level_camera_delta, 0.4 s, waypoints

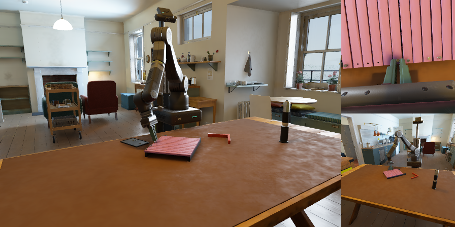R -89 364 1209, 29 95 -14, -28 -5 -96, 6. Base. Camera 415, 0 19 98, 100 1 0

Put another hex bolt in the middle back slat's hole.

R496503501496500484494 B500500500
